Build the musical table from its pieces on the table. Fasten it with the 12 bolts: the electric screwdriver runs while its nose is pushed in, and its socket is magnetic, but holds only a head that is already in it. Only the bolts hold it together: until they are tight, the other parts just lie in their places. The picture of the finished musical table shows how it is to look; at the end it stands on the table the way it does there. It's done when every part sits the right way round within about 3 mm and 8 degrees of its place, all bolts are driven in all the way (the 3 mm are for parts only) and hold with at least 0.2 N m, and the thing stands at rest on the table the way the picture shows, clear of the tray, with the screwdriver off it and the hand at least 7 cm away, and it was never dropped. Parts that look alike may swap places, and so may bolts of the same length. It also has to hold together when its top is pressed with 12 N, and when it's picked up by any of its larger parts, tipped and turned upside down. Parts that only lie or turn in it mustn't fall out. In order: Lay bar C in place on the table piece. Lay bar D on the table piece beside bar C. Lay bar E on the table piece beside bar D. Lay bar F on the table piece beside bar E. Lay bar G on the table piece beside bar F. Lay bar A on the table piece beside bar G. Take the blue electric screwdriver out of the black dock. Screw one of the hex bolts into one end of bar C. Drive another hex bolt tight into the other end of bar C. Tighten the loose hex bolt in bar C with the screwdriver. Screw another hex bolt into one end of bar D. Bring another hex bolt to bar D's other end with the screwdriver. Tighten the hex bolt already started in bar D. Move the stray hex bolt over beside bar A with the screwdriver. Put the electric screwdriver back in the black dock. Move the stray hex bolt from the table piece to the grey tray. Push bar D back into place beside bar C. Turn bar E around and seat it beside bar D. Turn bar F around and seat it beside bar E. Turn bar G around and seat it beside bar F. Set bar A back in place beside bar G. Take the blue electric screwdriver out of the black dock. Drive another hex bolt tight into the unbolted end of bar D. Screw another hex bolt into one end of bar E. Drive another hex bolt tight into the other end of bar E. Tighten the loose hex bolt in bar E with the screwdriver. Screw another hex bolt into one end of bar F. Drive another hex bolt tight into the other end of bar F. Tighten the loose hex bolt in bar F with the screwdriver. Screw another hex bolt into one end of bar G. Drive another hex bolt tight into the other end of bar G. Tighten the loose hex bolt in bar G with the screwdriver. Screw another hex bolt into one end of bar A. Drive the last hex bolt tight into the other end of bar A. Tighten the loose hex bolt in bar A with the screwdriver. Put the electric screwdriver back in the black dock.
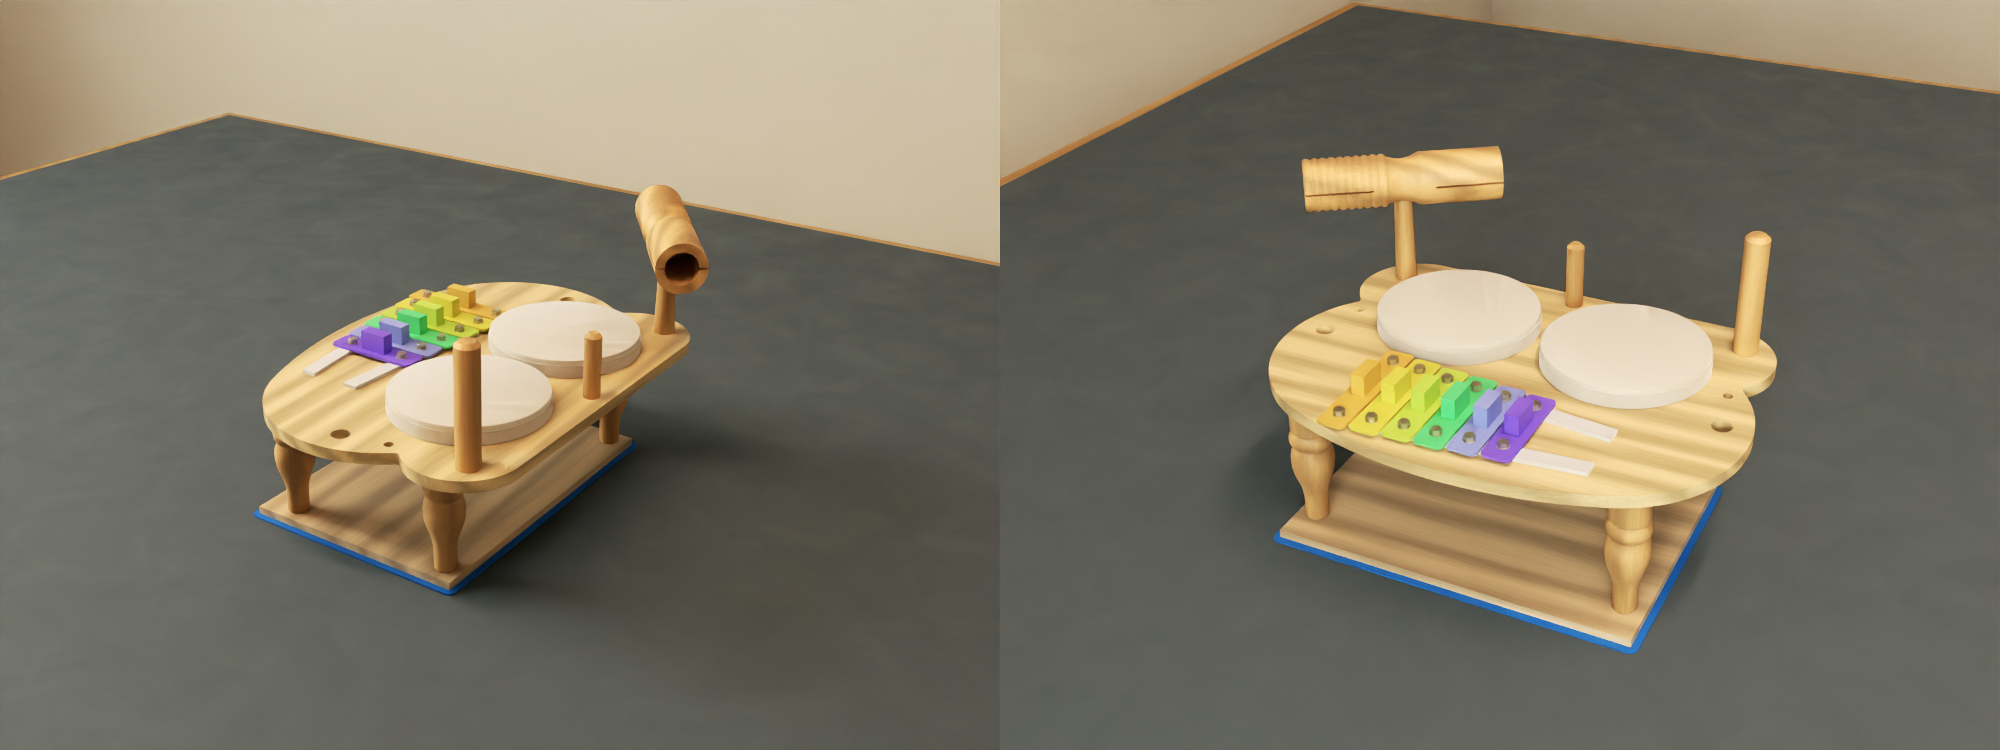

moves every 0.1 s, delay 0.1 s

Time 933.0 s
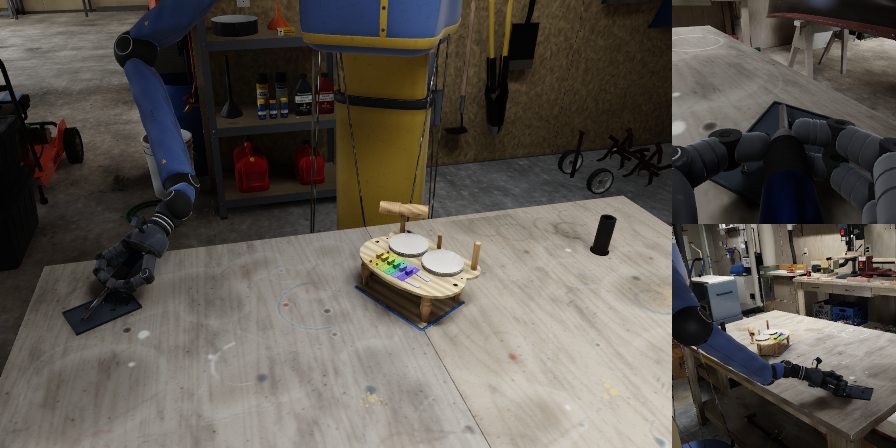C530 R370687503458536417411500545014t500479657i515516659m485516660e359586648

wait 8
Rm500486493
Rt500517491
hold
hold
hold
hold
hold
R502497501
R503489501
R505479502
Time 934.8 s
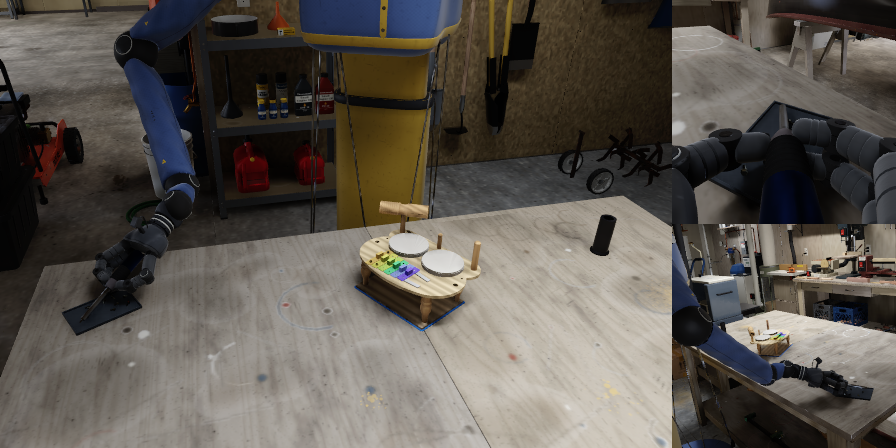C530 R370687503458536417411500545015t500479658i515516660m485516660e358585648

R515472505502496499500e484481508
R526471508505491498500
R534474511507487498500
R541479513509483498500e478467512
R543480512511480498500
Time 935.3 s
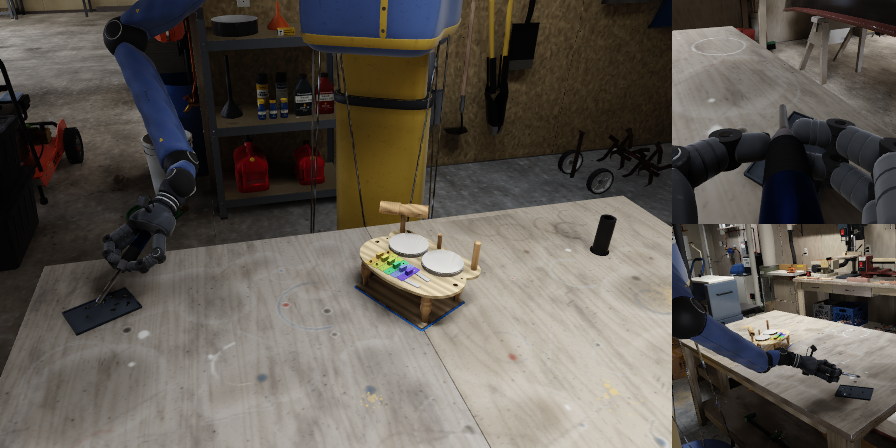C530 R380675506468542415406499535015t500479658i515516660m485516660e351576653

R542479510513477499500
R541480508514476500500e481460502
R539480507514476500500
R537481503514476501500
R535482500515476502500
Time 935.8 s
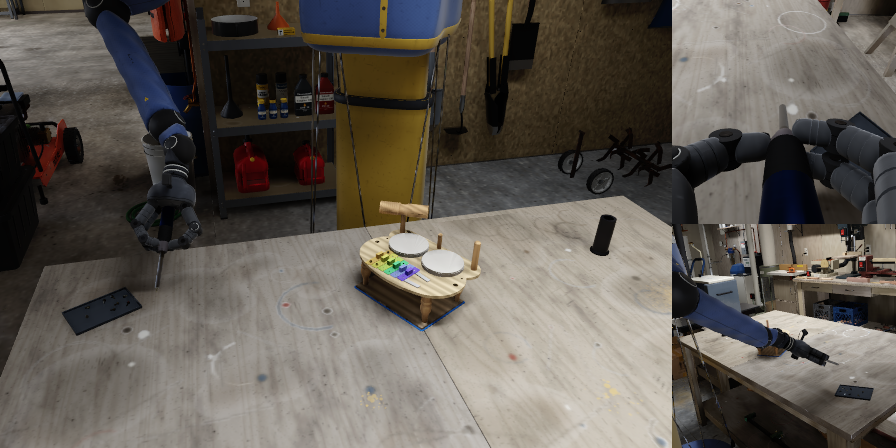C530 R403665511501560420400496496014t500479658i515516660m485516660e341557655

R535482497515477503500e495478472
R536481495514477505500
R538482495514476506500
R539483496514477506500e506488451
R541483494513477508500m500486492
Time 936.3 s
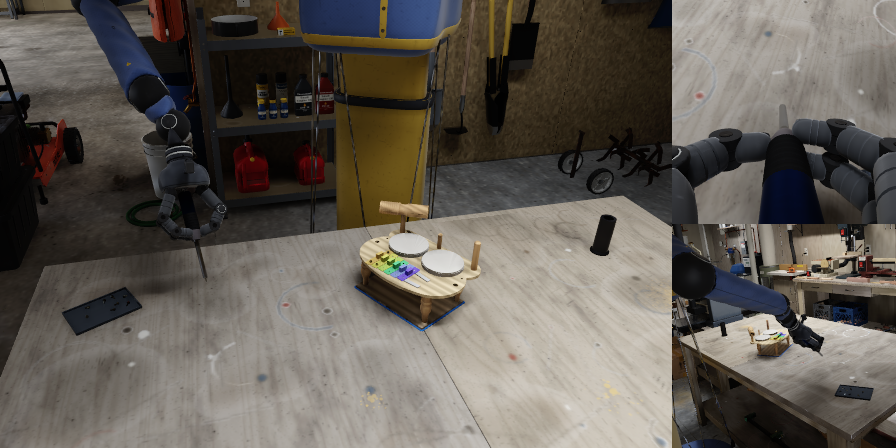C530 R423657510525578443412494453014t500479658i515516660m485516660e339548641

R543484491512477509500
R546485492511477510500e522491432
R548486496510477510500
R550486497509477511500e532489430
R552487497509478512500
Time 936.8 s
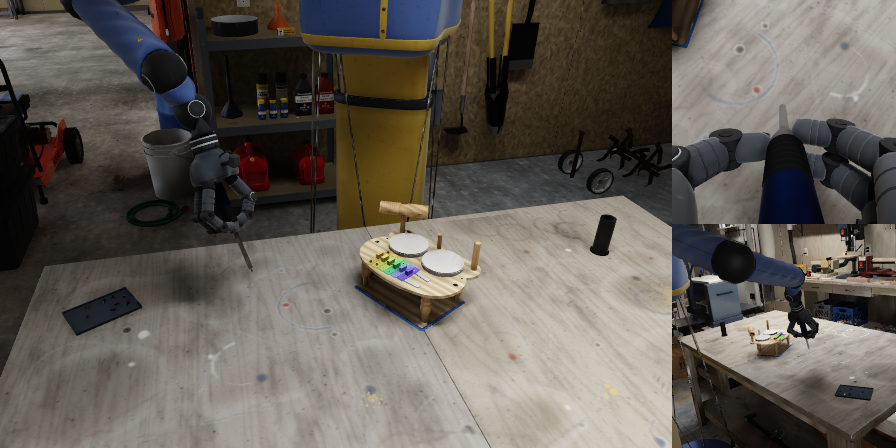C530 R448650507529592473444494418014t500479658i515516659m485516660e352542601

R551488498507479513500
R549490500506479512500e545488436
R550490501505479512500
R551490502504480512500e553486440
R552491503502481511500e556473440
